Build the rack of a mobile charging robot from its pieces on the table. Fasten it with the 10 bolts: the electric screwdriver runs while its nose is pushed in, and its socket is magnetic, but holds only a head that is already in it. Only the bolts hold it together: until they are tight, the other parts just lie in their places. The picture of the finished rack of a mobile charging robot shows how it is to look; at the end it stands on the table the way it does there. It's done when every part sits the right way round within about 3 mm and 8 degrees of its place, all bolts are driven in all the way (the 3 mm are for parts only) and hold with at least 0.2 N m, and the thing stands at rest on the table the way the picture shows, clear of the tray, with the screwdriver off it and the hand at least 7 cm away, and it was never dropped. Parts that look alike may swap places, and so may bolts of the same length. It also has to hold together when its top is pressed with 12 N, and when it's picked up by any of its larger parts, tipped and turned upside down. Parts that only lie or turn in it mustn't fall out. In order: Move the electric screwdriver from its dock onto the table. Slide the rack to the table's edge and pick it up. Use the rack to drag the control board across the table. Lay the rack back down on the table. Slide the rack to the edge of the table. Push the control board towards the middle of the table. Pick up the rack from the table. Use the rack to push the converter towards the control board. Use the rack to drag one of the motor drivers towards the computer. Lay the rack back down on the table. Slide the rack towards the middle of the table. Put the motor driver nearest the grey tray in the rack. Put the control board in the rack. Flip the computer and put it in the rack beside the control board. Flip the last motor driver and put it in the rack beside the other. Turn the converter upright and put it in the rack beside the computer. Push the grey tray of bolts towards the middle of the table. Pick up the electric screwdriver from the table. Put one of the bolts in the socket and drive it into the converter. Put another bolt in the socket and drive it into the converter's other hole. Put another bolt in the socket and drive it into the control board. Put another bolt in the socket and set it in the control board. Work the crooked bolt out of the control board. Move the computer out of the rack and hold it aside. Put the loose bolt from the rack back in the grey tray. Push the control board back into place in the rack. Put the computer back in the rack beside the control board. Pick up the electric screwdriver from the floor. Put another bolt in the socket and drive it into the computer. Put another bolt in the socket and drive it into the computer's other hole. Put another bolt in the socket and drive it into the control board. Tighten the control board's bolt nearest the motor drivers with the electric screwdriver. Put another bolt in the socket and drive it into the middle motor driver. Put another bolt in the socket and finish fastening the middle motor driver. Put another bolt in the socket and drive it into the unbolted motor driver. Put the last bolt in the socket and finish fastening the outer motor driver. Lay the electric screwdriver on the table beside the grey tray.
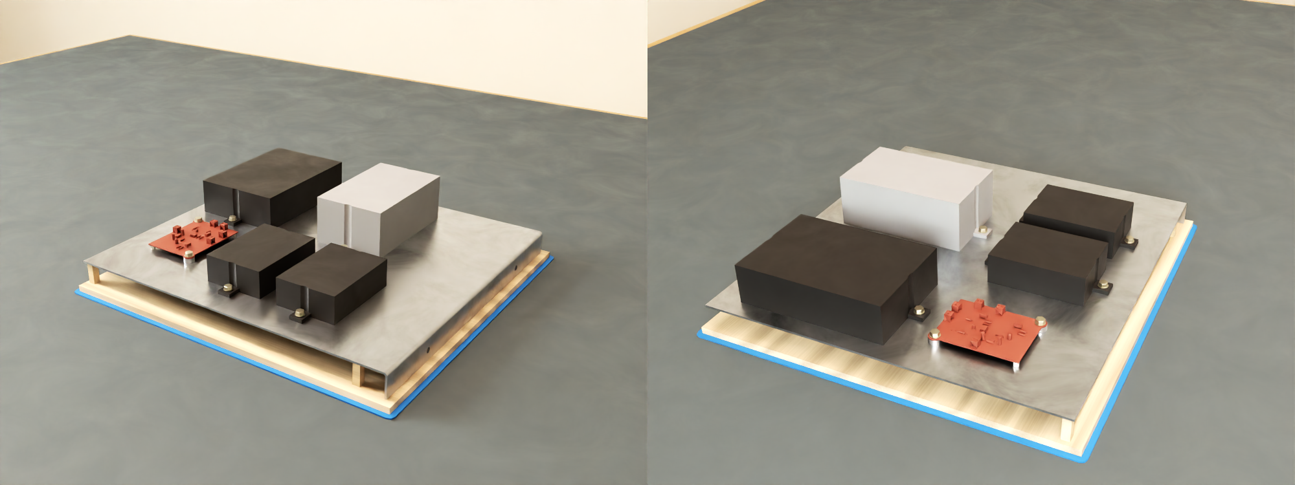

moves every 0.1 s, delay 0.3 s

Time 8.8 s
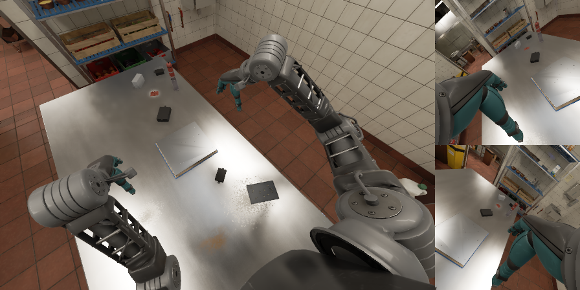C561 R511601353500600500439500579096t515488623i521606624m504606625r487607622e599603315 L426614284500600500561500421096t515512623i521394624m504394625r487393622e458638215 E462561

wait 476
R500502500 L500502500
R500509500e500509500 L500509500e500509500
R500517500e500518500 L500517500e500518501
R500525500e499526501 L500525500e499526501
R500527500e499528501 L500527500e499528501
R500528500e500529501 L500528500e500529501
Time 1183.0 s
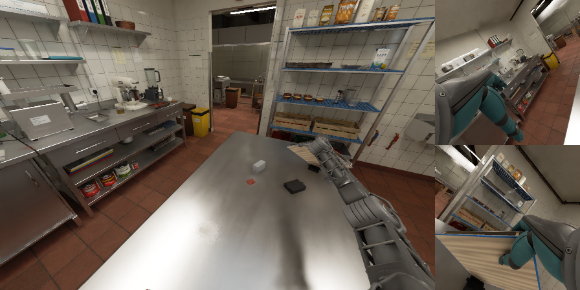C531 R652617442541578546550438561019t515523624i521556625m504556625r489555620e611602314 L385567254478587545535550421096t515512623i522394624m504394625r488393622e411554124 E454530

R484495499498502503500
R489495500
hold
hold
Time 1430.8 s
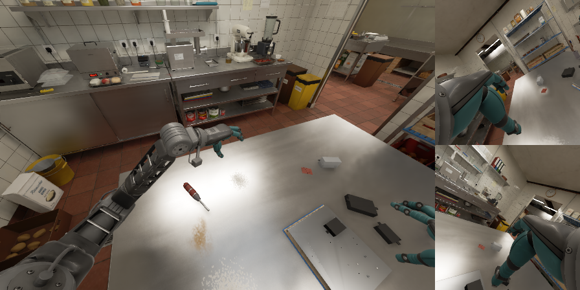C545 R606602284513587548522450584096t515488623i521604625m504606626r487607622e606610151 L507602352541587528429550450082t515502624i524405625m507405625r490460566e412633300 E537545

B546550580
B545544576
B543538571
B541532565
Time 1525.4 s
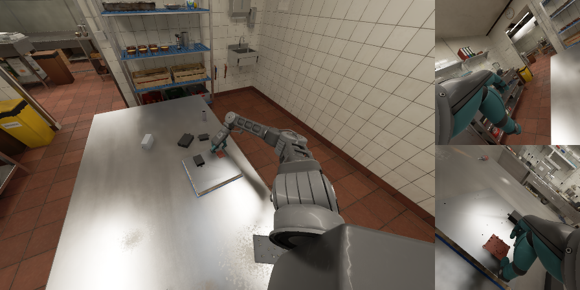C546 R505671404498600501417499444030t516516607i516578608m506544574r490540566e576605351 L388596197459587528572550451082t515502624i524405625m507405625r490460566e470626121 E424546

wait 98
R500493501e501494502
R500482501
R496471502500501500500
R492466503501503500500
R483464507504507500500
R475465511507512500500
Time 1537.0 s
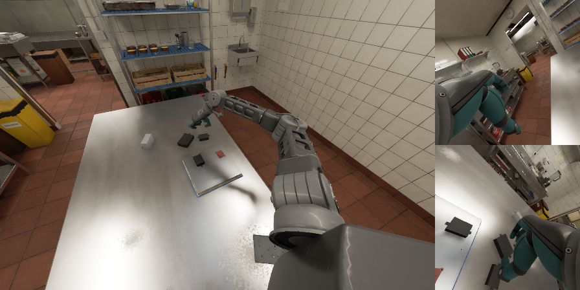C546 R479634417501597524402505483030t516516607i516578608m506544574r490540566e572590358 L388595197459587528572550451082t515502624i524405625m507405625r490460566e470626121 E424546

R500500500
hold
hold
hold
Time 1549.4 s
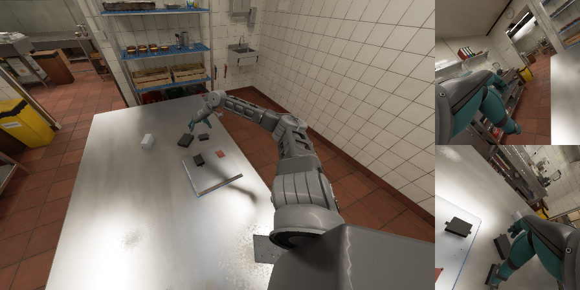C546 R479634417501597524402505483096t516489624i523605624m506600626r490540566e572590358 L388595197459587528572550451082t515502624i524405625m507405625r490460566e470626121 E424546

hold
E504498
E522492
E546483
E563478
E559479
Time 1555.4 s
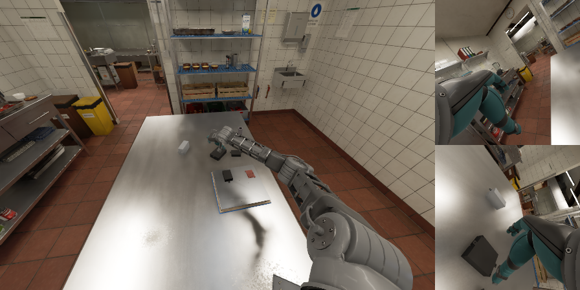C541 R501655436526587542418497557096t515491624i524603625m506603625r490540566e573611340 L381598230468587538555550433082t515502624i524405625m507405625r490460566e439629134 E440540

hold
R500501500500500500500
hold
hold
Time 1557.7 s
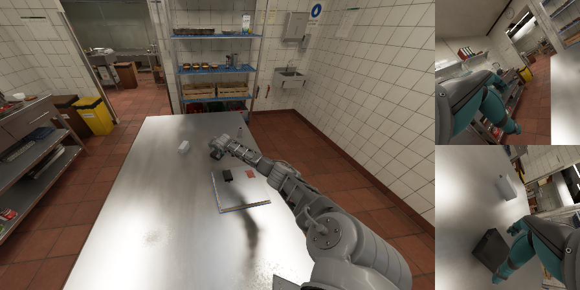C541 R503672440529587540419500559096t515491624i524603625m506603625r490540566e565616338 L381599230469587538555550433082t515502624i524405625m507405625r490460566e439629134 E440540

R503513505
R502507503
hold
hold
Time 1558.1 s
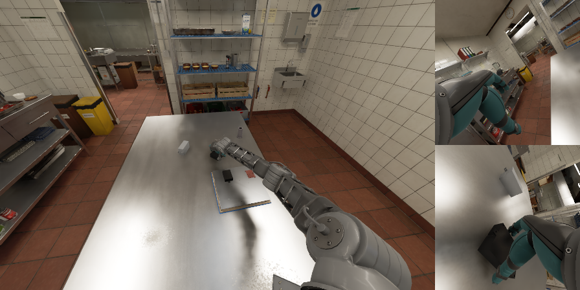C541 R504679442529587540419500559096t515491624i524603625m506603625r490540566e561617338 L381599230469587538555550433082t515502624i524405625m507405625r490460566e439629134 E440540

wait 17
Rt500513500i500489500m500488500
hold
Rt500511500i500490499m500488500
Rt500504500i500491500m500495500
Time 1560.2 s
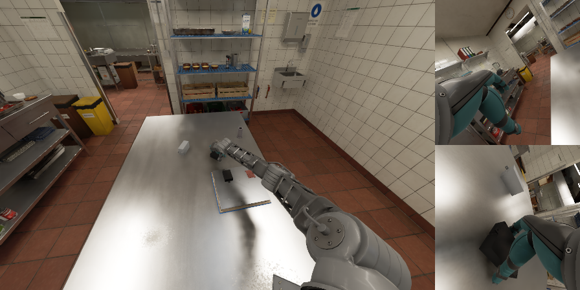C541 R504680443529587541419500558096t515491624i524603625m506603625r490540566e560618338 L381599230469587538555550433082t515502624i524405625m507405625r490460566e439629134 E440540

Rt500506500i500495500m500495500
Rt500510500
Rt501528497i499489500m500488499r500500498
Rt503544491i498479499m499480497r500500497
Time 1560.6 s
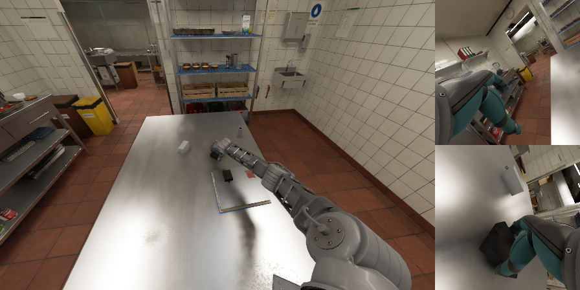C541 R504680443529587541419500558070t515504625i524589625m506590625r490540566e560618338 L381599230469587538555550433082t515502624i524405625m507405625r490460566e439629134 E440540

Rt504549488i498475498m499477495
Rt504549487i498474497m499475495r500500497
Rt504547488m500476495r500500497
Rt503543490i499477498m500478496
Rt502536493i499482499m500482497r500501497
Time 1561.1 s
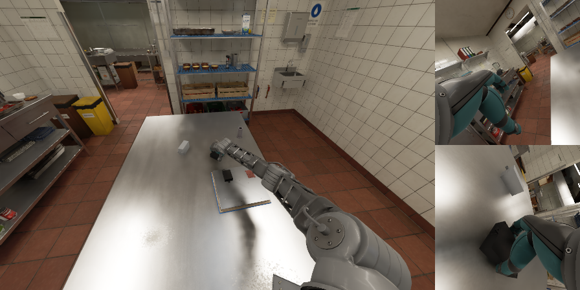C541 R504680442529587541419500558066t515507625i523588625m506588625r490540563e560618338 L381599230469587538555550433082t515502624i524405625m507405625r490460566e439629134 E440540

Rt501527496i499486499m500487498
Rt501518499i499491500m500491499r500501497
Rt500513499i500493500m500494499r500501497
Rt500512499i500494500
Rt501517499i500492500m500492499r500501499
Rt502528497i499486500m499487499r500501501
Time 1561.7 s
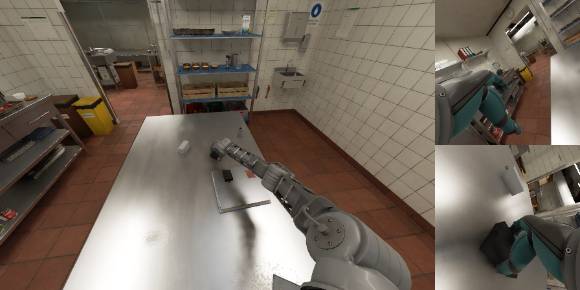C541 R504680443529587540419500559067t515506624i524588625m507588625r490541558e560618338 L381599230469587538555550433082t515502624i524405625m507405625r490460566e439629134 E440540

R500500500t503541492i498479499m499480497
Rt503543491i498478498m499479496
Rr500500499
Rt503542491
Rt503537493i499481499m500482497
Rt502532495i499484499m500485498
Rt501526497i500487499m500488498
Rt501522498i500489500m500490499
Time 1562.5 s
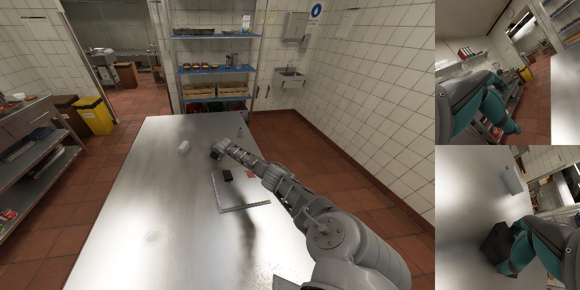C541 R504680443529587541419500558066t515507624i523588625m506588625r490543556e560618338 L381599230469587538555550433082t515502624i524405625m507405625r490460566e439629134 E440540

Rt501520499i499490500m500491499
Rt501518499
Rt501522498i499489500m500489499
Rt502533495i499484499m500484497
R500494500t503544490i499478498m499479496
R500483500t503544490i499477498
R500472501t503543490i498478498
R501465501t503540492i498479499m500480497
R501464499t502534494i499482499m500483497
R501465495t501527497i499486500m500487499
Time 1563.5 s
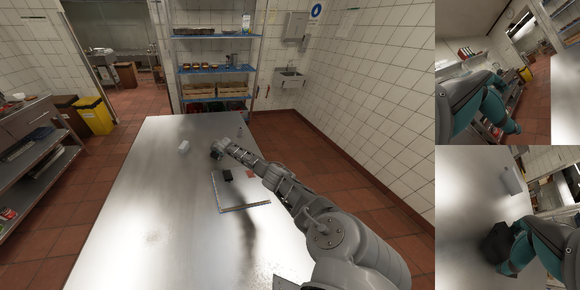C541 R504678442529587540419500558066t515507624i524588625m506588625r490543556e561617338 L381599229469587538555550433082t515502624i524405625m507405625r490460566e439629134 E440540

R502465487t500521498i499489500m500490499
R503462477t500517499i499491500m500491499
R505462469t500516499i499492500m500492499
R506464464t500521499i499489500m499489499
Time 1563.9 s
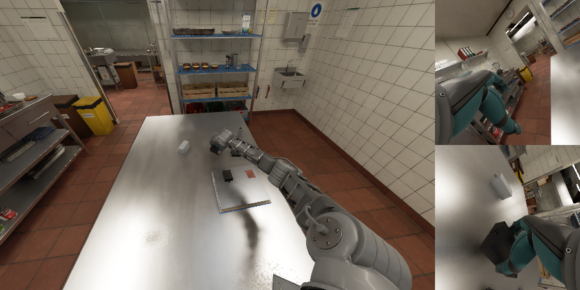C541 R505664442529587541419500559067t516507624i524588625m507589625r490543556e567613340 L381599230469587538555550433082t515502624i524405625m507405625r490460566e439629134 E440540

R506465462t501533495i499483499m499484497r500500501
R506465460t503546489i499476498m499477495
R505464459t503549487i498474497m500476495
R504464459r500500499e521489494
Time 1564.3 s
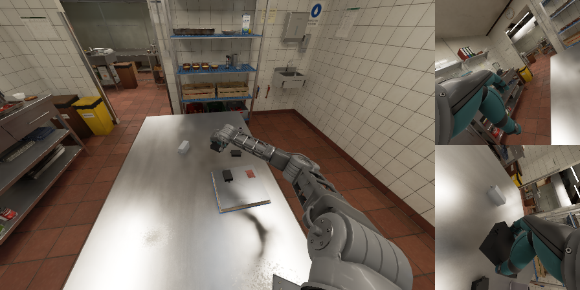C541 R506649430529586541419500559067t516506624i524589625m507589625r490543556e581606339 L381599230469587539555550433082t515502624i524405625m507405625r490460566e439629134 E440540

R504464460t503546488i498475497m499477495
R505464461t502539492i499480499m499481497
R506465463t501530495i499484499m499485498
R506468467t500522498i499488500m500489499
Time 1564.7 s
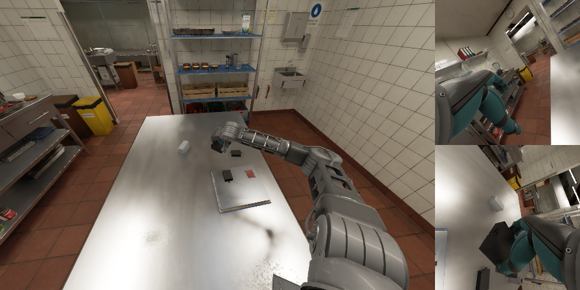C541 R508634413529586541419500558066t516507625i524588625m507588625r490543556e593597338 L381599230469587539555550433082t515502624i524405625m507405625r490460566e439629134 E440540

R505475474t499517499i499491500m500492499
R503483482t499513499i500493500m500494499
R502491491m500493499
R500495497t501525498i499487500m500488499r500500501
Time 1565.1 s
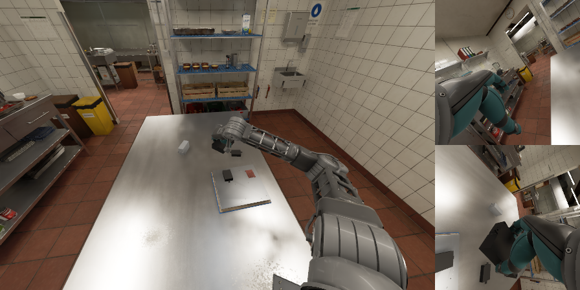C541 R510620398529586541419499558067t516507625i524589625m506589625r490543556e597602334 L381598230469587538555550433082t515502624i524405625m507405625r490460566e439629134 E440540

R500498500t502540493i498480499m499480497
Rt503548488i498475497m499476495
hold
Rt503546488m500477495
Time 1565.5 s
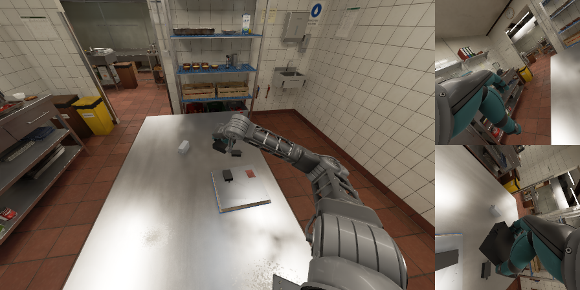C541 R511616393529587541419500559067t515506624i524588625m507589625r490543556e597602333 L381598230469587538555550433082t515502624i524405625m507405625r490460566e439629134 E440540

Rt503544490i498477498m500479496r500500499
Rt502537493i499481499m500482497
Rt501529496i499486499m499486498
Rt500521498i499490500m499490499
Rt500516499i499492500m499493499 B498499497
Rt500512499i499494500m500494499 B491494490
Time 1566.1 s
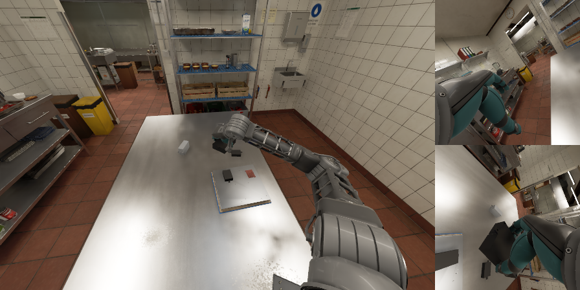C541 R511616393529587541419500559066t515507625i524588625m507588625r490543556e597602333 L381598230469587538555550433082t515502624i524405625m507405625r490460566e439629134 E440540

Rt500515499i499492500m500492499 B482486480
Rt501527497i499486500m500486498r500500501 B473479470
Rt502542491i499478498m500479496 B466472460
Rt503547488i498475497m499477495 B460466452
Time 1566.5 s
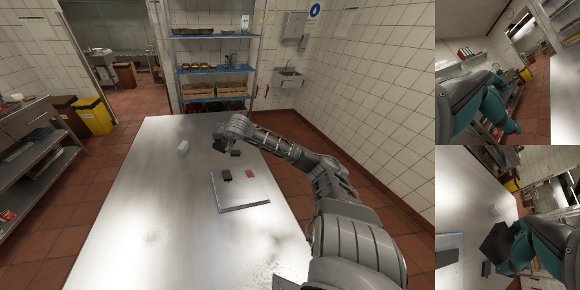C541 R512616393529587540419500559068t515506624i524589625m506589625r490543556e599602333 L382598230469587539555550433082t515502624i524405625m507405625r490460566e440629135 E440540

Rt503546489i498476498 B455460446
Rt502543490i498477498m499478496 B452454441
Rt502538493i499481499m500482497r500500499 B452450438
Rt501530495i499485499m500486498 B454447437
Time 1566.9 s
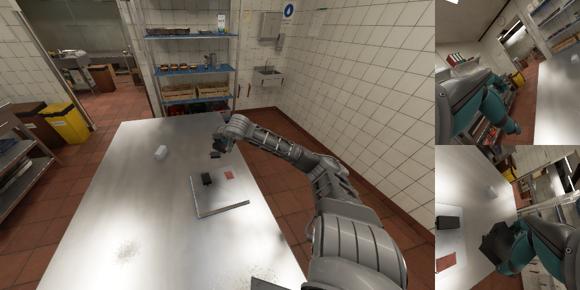C539 R508613393530587540420500560066t516507624i524588625m507588625r490543556e595600333 L377596231469587539554550432082t515502624i524405625m507405625r490460566e434626135 E440540

Rt500522498i499489500m500489499 B457446438
Rt500517499i499491500m500492499 B461447441
Rt499513499i500493500m500493499 B466450445
B473454451
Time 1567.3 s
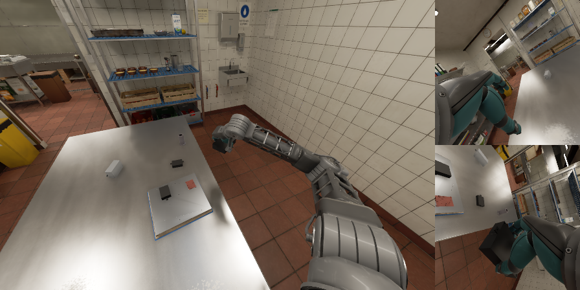C541 R517618393530587540420500560066t516507624i524588625m507588625r490543556e603605333 L386601231469587539555549432082t515502624i524405625m507405625r490460566e443631135 E440540

Rt500523498i499489500m500489499r500500501 B479460459
Rt502536494i498482499m499483497 B484469468
Rt503544490i498478498m499479496 B489479478
B495489488
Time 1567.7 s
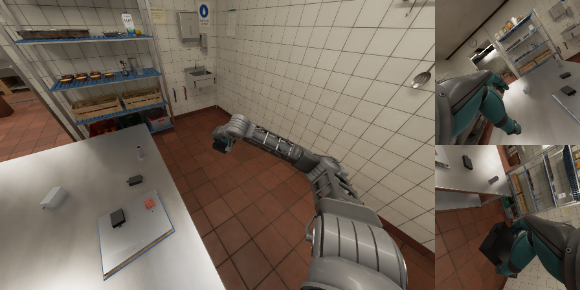C540 R515614394529587540419500559068t515506624i524588625m507589625r490543556e601601334 L386597231469587538555549433082t515502624i524405625m507405625r490460566e442627135 E440540

Rt503542491
Rt502538493i499480499m500481497r500500499
Rt501532495i499484499m500484498
Rt501525498i499487500m500488499
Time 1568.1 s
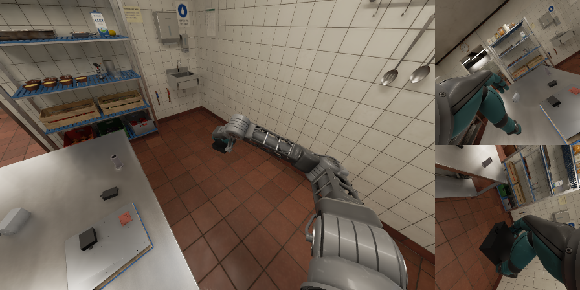C540 R512614395529587541419500558066t515507624i524588625m506588625r490543556e599601335 L384598231469587538556549433082t515502624i524405625m507405625r490460566e441628136 E440540

Rt501519499i499490500m499491499
Rt500516499i499492500m499492499
Rt501519499i499491500m499491499
Rt501530496i499485499m500486498r500500501
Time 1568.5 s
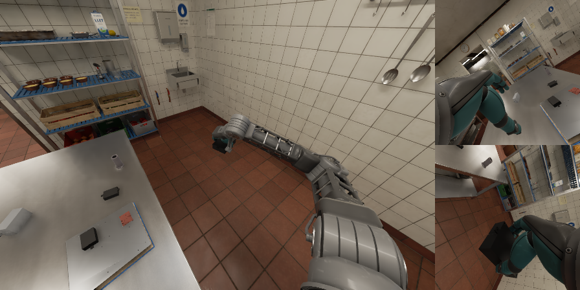C540 R512615395529587541419500558067t515507624i524588625m507589625r490543556e599601336 L383597231468587538556550433082t515502624i524405625m507405625r490460566e441628136 E440540

Rt503545490i498477498m500478496
Rt503549487i498474497m499476495
Ri498475497
Rt503545489i499477498m499478496
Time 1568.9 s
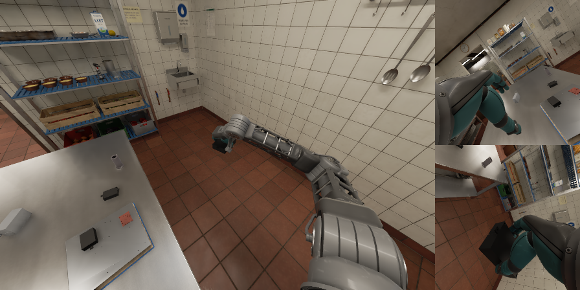C540 R512615395529587541419500558067t515506625i524588625m507588625r490543556e599601336 L383597231468587538556550433082t515502624i524405625m507405625r490460566e441628136 E440540

Rt502540491i499479498m500480496r500500499
Rt501533494i499483499m500484497
Rt500525497i499488500m500488499
Rt500518499i499491500m500491499
Rt500514499i499493500m500494499
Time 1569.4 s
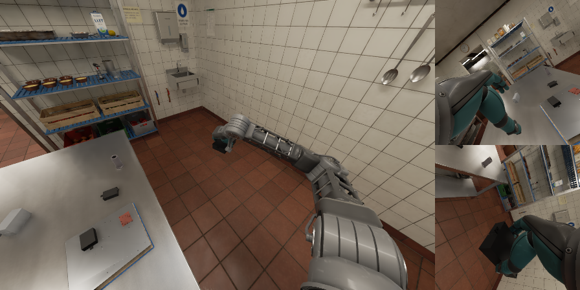C540 R511615395529587541419500558066t515507625i524588625m506588625r490543556e599601336 L383597231468587538556550433082t515502624i524405625m507405625r490460566e441628135 E440540

Rt500513499
Rt500519499i499491500m500491499r500500501
Rt501531496i499484499m499485498
Rt503545490i499477498m499478496
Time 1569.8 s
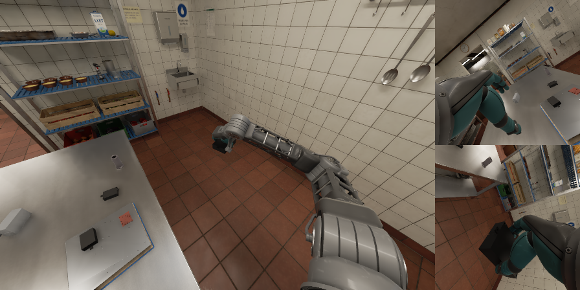C540 R511615395529587541419500558068t515506624i524588625m507589625r490543555e599601336 L383597231468587538556550433082t515502624i524405625m507405625r490460566e441628135 E440540

Rt503546489i499476498m499477496
Rt503545490i498477498m500478496
Rt502542491i498479498m499480496
Rt502537493i498481499m499482497r500500499
Rt501530496i499485500m499486498
Rt500523498i500488500m500489499
Rt500519499i500490500m500491499
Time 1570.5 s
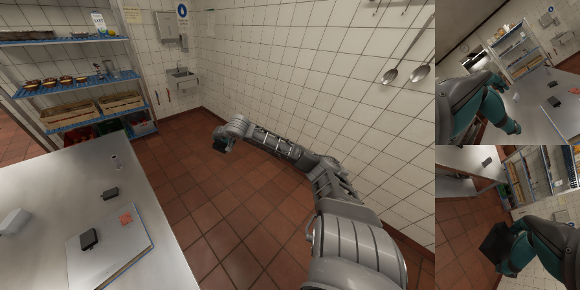C540 R511615395529587541419500558066t515507625i523588625m506588625r490543556e599601336 L383597231468587538556550433082t515502624i524405625m507405625r490460566e441628135 E440540

Rt500518499
Rt500525497i499488499m500489498
Rt502538493i499482499m500482497r500500501
Rt503549487i498475497m499476495
Rt503548488i498476498m499477495
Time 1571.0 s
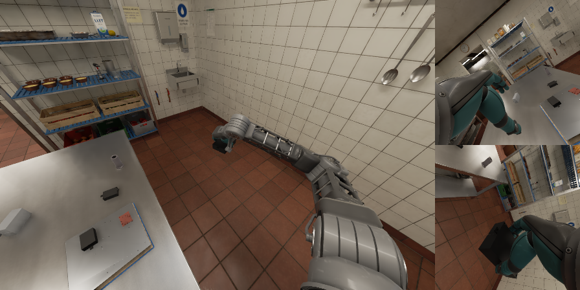C540 R511615395529587541419500558067t515506625i524588625m506588625r490543555e599601336 L383597231468587538556550433082t515502624i524405625m507405625r490460566e441628135 E440540

Rt503545490i498477498m499478496
Rt502541491i498479498m499480496r500500499
Rt501534494i499483499m500484497
Rt501525497i499487500m500488499
Rt500518498i500491500m500491499
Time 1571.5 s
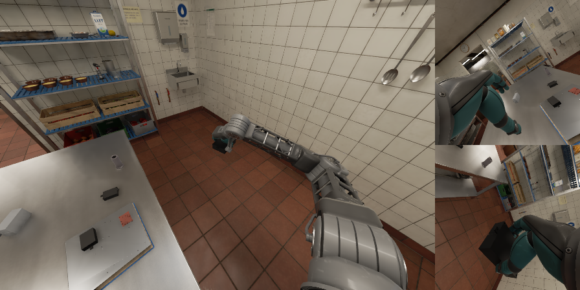C540 R511615395529587541419500558066t515507625i524588625m506588625r490543556e599601336 L383597231468587538556550433082t515502624i524405625m507405625r490460566e441628135 E440540

Rt500515499i499493500m500493499
Ri499492500
Rt500520499i499489500m499490499
Rt501532496i499484499m499485498r500500501
Rt503545490i498477498m499478496
